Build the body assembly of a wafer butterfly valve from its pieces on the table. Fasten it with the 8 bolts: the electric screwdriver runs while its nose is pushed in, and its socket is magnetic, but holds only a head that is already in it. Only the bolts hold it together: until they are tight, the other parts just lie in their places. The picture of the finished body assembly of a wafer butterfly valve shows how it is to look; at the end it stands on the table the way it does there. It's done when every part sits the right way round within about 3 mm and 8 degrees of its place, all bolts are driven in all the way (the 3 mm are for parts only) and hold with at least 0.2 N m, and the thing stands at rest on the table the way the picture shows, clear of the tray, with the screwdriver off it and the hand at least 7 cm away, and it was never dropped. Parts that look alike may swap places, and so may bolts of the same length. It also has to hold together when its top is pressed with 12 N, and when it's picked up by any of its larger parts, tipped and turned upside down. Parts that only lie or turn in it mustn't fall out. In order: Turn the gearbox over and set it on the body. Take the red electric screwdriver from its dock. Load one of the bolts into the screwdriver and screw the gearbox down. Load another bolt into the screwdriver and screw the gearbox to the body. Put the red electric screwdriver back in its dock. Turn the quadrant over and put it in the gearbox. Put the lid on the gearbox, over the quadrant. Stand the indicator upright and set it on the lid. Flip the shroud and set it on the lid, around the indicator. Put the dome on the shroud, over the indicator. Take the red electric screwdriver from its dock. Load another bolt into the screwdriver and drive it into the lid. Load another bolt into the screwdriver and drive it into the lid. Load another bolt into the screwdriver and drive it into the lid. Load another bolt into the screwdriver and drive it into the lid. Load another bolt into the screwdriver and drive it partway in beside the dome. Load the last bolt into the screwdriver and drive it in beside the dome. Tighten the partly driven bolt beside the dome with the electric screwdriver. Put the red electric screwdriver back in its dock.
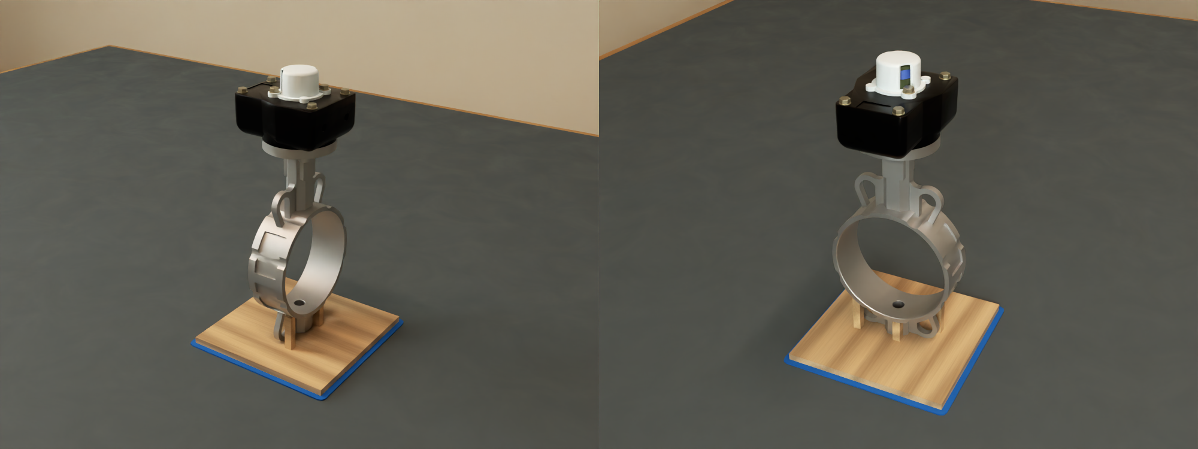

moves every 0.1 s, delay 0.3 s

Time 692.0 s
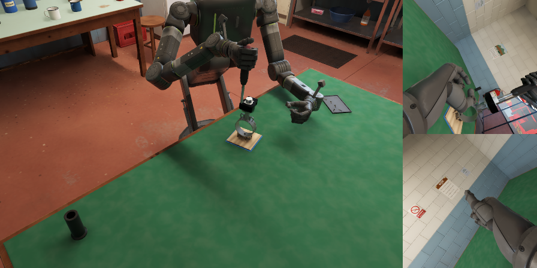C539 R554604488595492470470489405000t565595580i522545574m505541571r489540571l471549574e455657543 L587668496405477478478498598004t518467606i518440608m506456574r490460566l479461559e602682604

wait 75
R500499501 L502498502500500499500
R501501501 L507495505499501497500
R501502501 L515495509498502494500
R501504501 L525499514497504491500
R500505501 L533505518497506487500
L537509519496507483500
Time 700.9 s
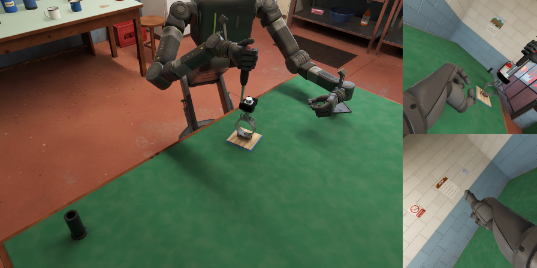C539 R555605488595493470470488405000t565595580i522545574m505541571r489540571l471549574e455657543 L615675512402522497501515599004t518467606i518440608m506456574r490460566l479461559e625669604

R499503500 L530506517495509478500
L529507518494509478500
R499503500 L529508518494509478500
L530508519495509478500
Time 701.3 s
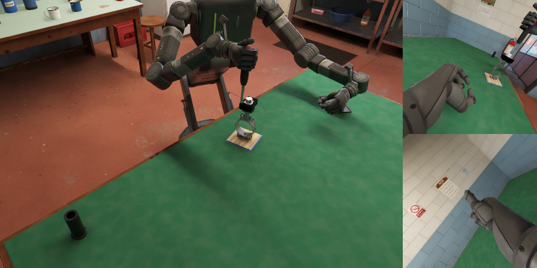C539 R555605489595493470470488405000t565595580i522545574m505541571r489540571l471549574e455657543 L628679519414550506518518597004t518467606i518440608m506456574r490460566l479461559e634660603

R499503500 L530508519495509478500
L531509520495508478500
R499503500 L531509521495508479500
L532510521496508480500
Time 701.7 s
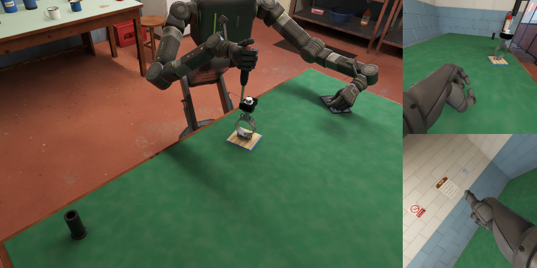C539 R555605489595493470470488405000t565595580i522545574m505541571r489540571l471549574e455657543 L641684527434574511535517592004t518467606i518440608m506456574r490460566l479461559e639654605

L531510520496508482500
R499503500 L530511519496507484500
L526512517496505486500
R499504500 L521514514497504489500
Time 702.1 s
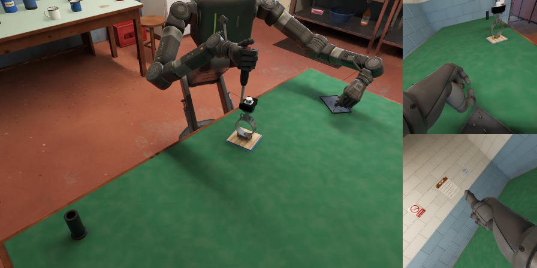C539 R555605489595493470470488405000t565595580i522545574m505541571r489540571l471549574e455658543 L655689535460591512550511586004t518467606i518440608m506456574r490460566l479461559e644652610

L515515510498503492500
L507515505
L502512501
L499506500
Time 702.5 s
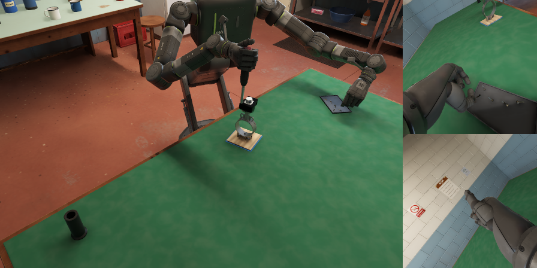C539 R555606489595493470470488405000t565595580i522545574m505541571r489540571l471549574e455658543 L667694542480598509558504581004t518467606i518440608m506456574r490460566l479461559e647651615

hold
hold
hold
hold
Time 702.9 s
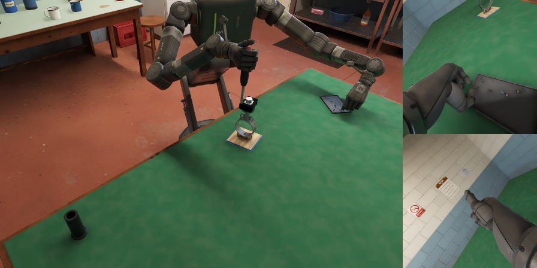C539 R555606488595493470470488405000t565595580i522545574m505541571r489540571l471549574e455658543 L670700543483598509559503581004t518467606i518440608m506456574r490460566l479461559e647652615

hold
hold
R499504501
hold
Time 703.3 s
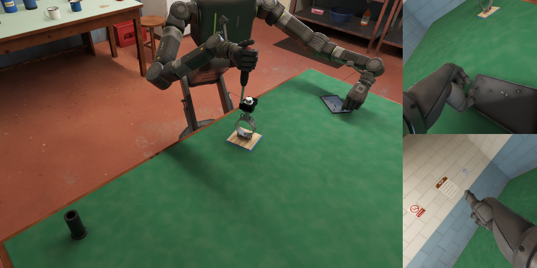C539 R555606489595493470470488405000t565595580i522545574m505541571r489540571l471549574e455658543 L670700543483598509559503581004t518467606i518440608m506456574r490460566l479461559e647652615

hold
hold
hold
hold
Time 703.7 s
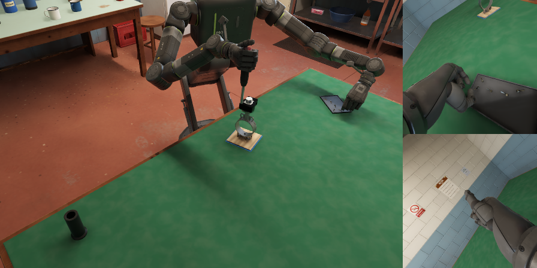C539 R555606489595493470470488405000t565595580i522545574m505541571r489540571l471549574e455658544 L670700543483598509559503581004t518467606i518440608m506456574r490460566l479461559e647652615

R498503500
hold
hold
R499503500
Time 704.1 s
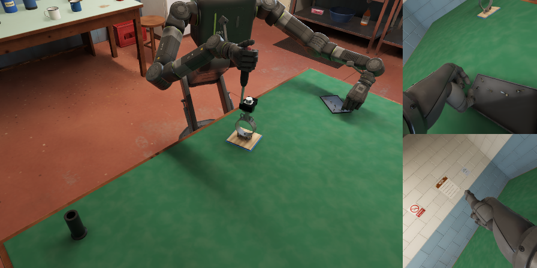C539 R555606489595493470470488405000t565595580i522545574m505541571r489540571l471549574e455658544 L670700543483598509559503581004t518467606i518440608m506456574r490460566l479461559e647652615

Ri500501496m500502496r500501496
Rt499501500i500500496m500501495
Rl500499499
hold
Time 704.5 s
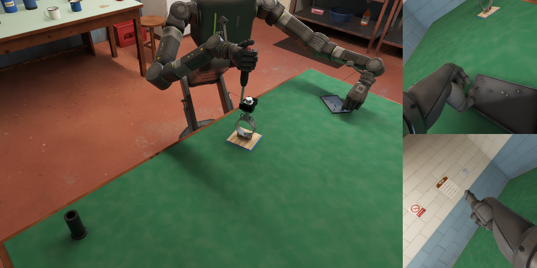C539 R555606489595493471470488405000t565595580i522544574m505540571r489540571l471549574e455658544 L670700543483598509559503581004t518467606i518440608m506456574r490460566l479461559e647652615

hold
hold
hold
R499501500
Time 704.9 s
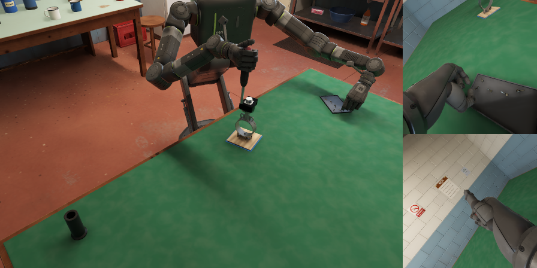C539 R555606489595493471470488405000t567594580i522544573m505540570r489539570l471548574e455658544 L670700543483598509559503581004t518467606i518440608m506456574r490460566l479461559e647652615

R499499500
R499498500
hold
R498502501
R498503501
R498504501
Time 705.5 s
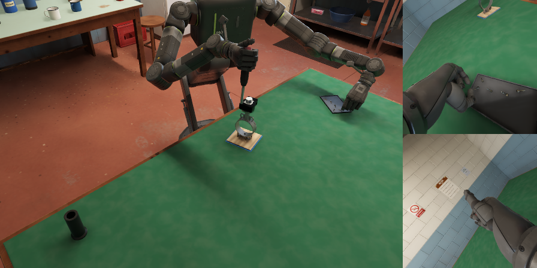C539 R555606488595493470470488405000t567594580i522544573m505540570r489539570l471548574e455658543 L670700543483598509559503581004t518467606i518440608m506456574r490460566l479461559e647652615

hold
R499503500
Rr499501496
R498501500i500501496m500502495
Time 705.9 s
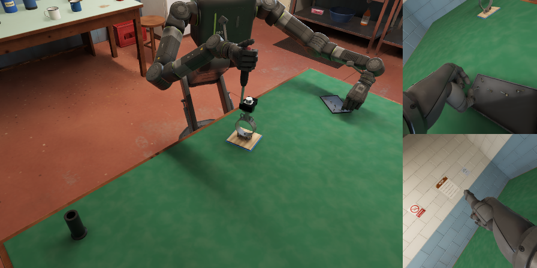C539 R555606489595493470470488405000t567594580i522544573m505540570r489539570l471548574e455658544 L670700543483598509559503581004t518467606i518440608m506456574r490460566l479461559e647652615

R498499500
R499498500r500501496l500499499
R499498500
hold
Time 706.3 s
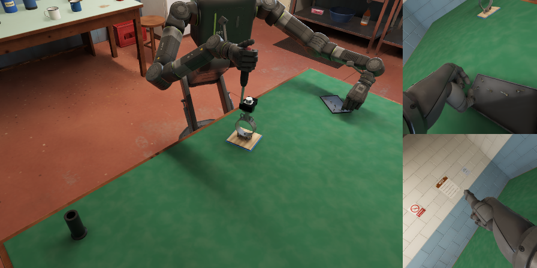C539 R555606489595493471470488405000t567594580i522543573m505539570r489539570l471548574e455658544 L670700543483598509559503581004t518467606i518440608m506456574r490460566l479461559e647652615

hold
L499499501
hold
hold
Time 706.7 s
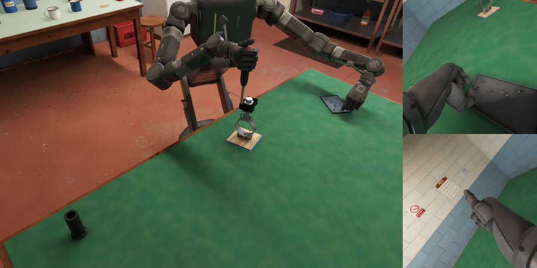C539 R555606488595493470470488405000t567594580i522543573m505539569r489538569l471547573e456658543 L670700543483598509559503581004t518467606i518440608m506456574r490460566l479461559e647652615

R499498501
R499497501
R499494501
R498490502
R498485502
R499486501e501490494
R499489500
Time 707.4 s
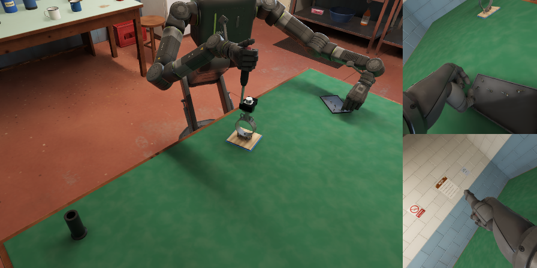C539 R555605488595493470470489405000t567594580i522543573m505539569r489538569l471547573e456658543 L670700543483598509559503581004t518467606i518440608m506456574r490460566l479461559e647652615

hold
R498497501
hold
hold
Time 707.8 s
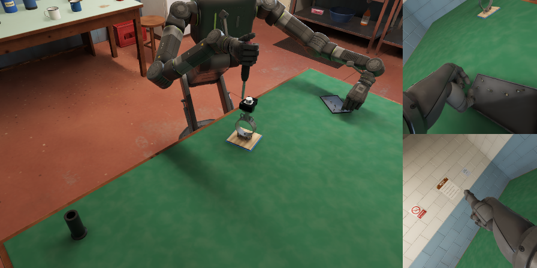C539 R555600488595492470470489405000t567594580i522543573m505539569r489538569l471547573e457655542 L670700543483598509559503581004t518467606i518440608m506456574r490460566l479461559e647652615

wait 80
Lt500501500i500499500
L496502504499499500500
L493506509498497501500e503510519
L493508510498497502500
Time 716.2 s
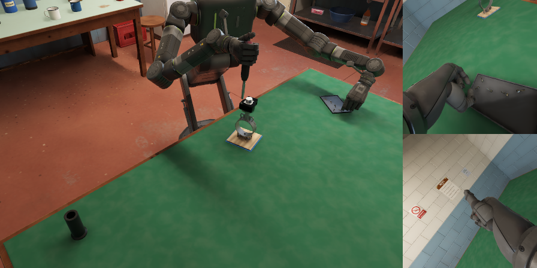C539 R555600488595492470470489405000t567594580i522543573m505539569r489538569l471547573e457655541 L670700543483598509559503581004t518467606i518440608m506456574r490460566l479461559e647652615

L496507507
L497505502
L498504500t500499500i500501500
L500502502
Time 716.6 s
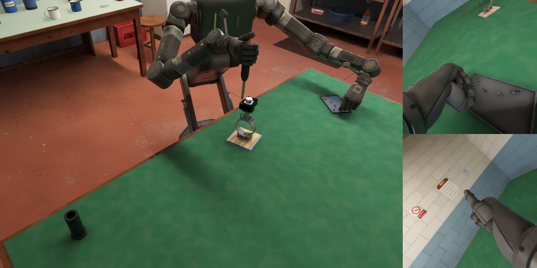C539 R555600489595492470470489405000t567594580i522543573m505539569r489538569l471547573e457655541 L668703546481598507557505582005t518467606i518439608m506456574r490460566l479461559e647655621

L501500504t500498499i500502499m500500498r500500498l500500498
L502498506t500498499m500500497r500500497
L502498506m500500497l500500497
L502499506m500500497r499500497
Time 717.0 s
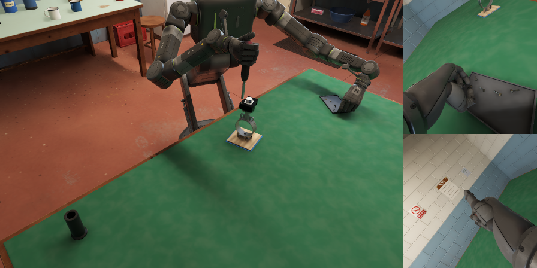C539 R555600488595492470470489405000t567594580i522543573m505539569r489538569l471547573e457655541 L668705546481598507557505582004t518467606i518439608m506456574r490460566l479461559e647656621

L502499505m500500497r499499498l500499498
L502499505
L503499506t500499500i500501500r500499499
Lt500499500m500500501r501500500
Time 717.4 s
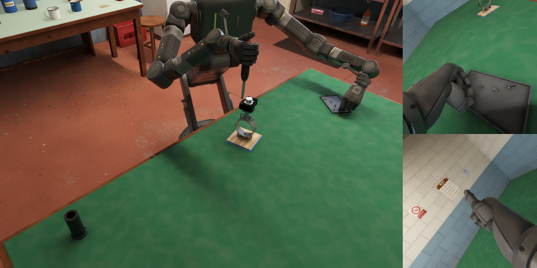C539 R555600489595492470470489405000t567594580i522543573m505539569r489538569l471547573e457655541 L669705548481598506557505582001t518465606i518441607m506456570r490460562l479461556e647656623

Lt500501501i500500501m500500502r500500502l500500502
L500494500t500502501i500498501m500499503r500501504
L501488498501500499500m500500502r500501504
L502484496502499498500t500502500m500500502r500500502l500500502
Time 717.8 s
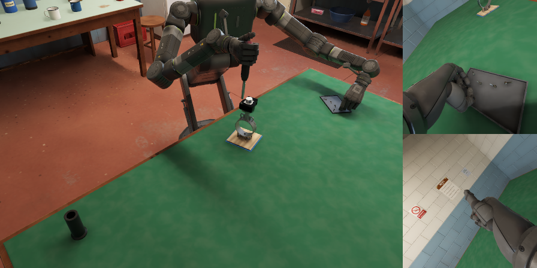C539 R555600488595492470470489405000t567594580i522543573m505539569r489538569l471547573e457655541 L670705550481598506556505582001t518464606i518441607m506456569r490459561l479460555e648655624

L503485494502500498500m500500502r500500501
L503490496m500500503
Ll500501501
hold
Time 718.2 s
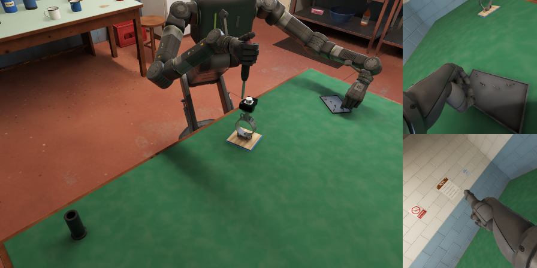C539 R555600488595492470470489405000t567594580i522543573m505539569r489538569l471547573e457655541 L671701548483598508556503583004t518466606i518439608m506456572r490460565l478460558e648654623

Ll501501500
Ll501500500
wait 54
L499498500500497500500
L499498501500492500500
L499499501500485500500
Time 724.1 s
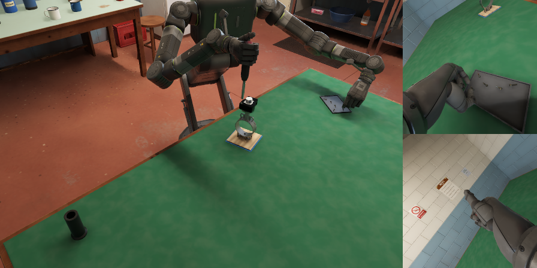C539 R555600488595492470470489405000t567594580i522543573m505539569r489538569l471547573e457655541 L672700548483598509556502582004t518467606i518439608m506456575r490460566l479461559e649652621

L499499502500478500500
L500499502500473500500
L499498502500469500500
L499498502500468500500
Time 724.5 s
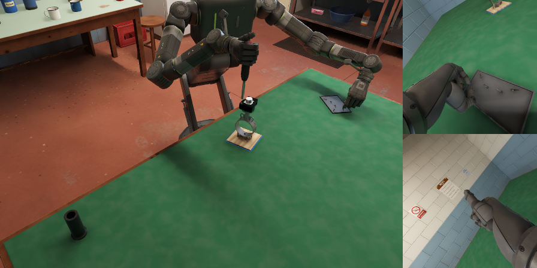C539 R555600488595492470470489405000t567594580i522543573m505539569r489538569l471547573e457655541 L672700547482598506544502590004t518467606i518439608m506456575r490460566l479461559e649654625

L498498502500467500500
L499498502500467500500
L499498502500467500500
L499498502500467500500
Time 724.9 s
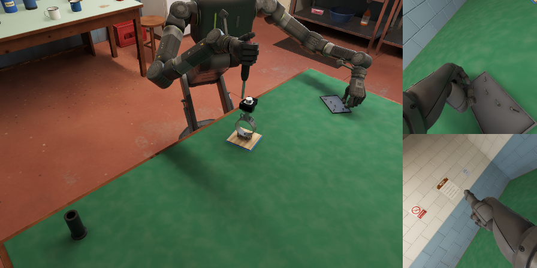C539 R555600489595492470470489405000t567594580i522543573m505539569r489538569l471547573e456655541 L672699548481598499502502600004t518467606i518439608m506456575r490460566l479461559e649659639

L498499501499467500500
L498499501499467500500
L498499501500467500500
L499499502500468500500
